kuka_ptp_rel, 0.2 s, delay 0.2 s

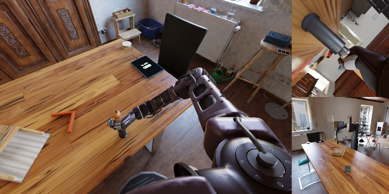R joints 69 33 -129 80 -144 -53 112, 439 7 124, 59 81 -7, -81 59 -6, 0, tips 15 54 98, 17 60 105, 4 36 102, -10 53 100, -23 71 93. Torso joints 732. Base. Head -24 53. Camera 117 -31 685, 55 -24 -80, -41 -91 0

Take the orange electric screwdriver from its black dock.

PTP_REL {A1 1.33, A2 0.97, A3 0.10, A4 3.18, A5 -0.21, A6 3.25, A7 -1.83}
SET_ring({ring_x 0.0, ring_y -1.4, ring_z 0.1})
